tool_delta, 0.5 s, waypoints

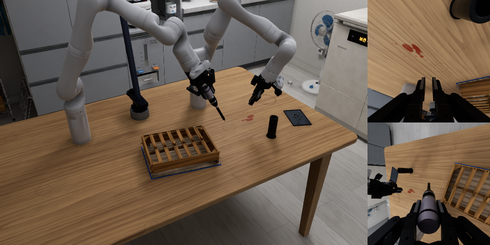R 90 647 1221, 45 88 18, -75 48 -46, 31. L 324 799 1421, -35 92 19, -26 10 -96, 14. Camera 955, -1 55 84, 100 1 0

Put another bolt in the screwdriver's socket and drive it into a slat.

R528517487477491452490 L582431499490526552495
